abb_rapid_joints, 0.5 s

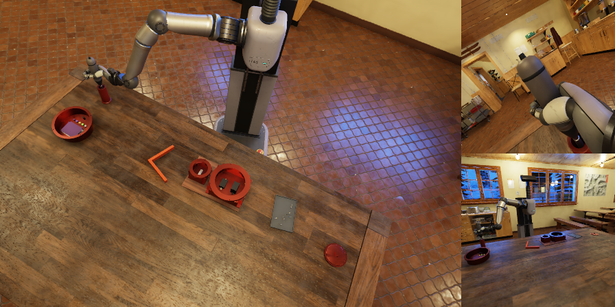R joints 133 64 -30 81 34 66 63, 265 -749 181, 48 -87 -13, -87 -49 -1, 0, tips 13 39 102, 17 47 104, 3 46 103, -11 46 103. Torso joints 772. Base. Camera 1151 -87 1168, -52 2 -85, -13 99 10
MoveAbsJ [133.4,64.5,-30.1,81.0,34.1,66.3,62.7], vmax, fine, tool0;
g_MoveTo 0.0;
Set_thumb [13.1,39.5,101.9];
Set_index [16.9,46.7,104.2];
Set_middle [3.3,46.3,103.4];
Set_ring [-10.7,45.8,103.1];
Set_torso [772.0];
Set_base [0.0,0.0,0.0];

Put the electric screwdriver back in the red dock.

MoveAbsJ [129.4,67.0,-25.3,79.0,32.7,67.0,62.2], vmax, fine, tool0;
Set_thumb [16.5,47.0,99.1];
Set_index [16.9,38.2,101.0];
Set_middle [3.3,45.4,103.5];
Set_ring [-10.6,45.4,103.0];
Set_base [0.0,-0.1,0.0];
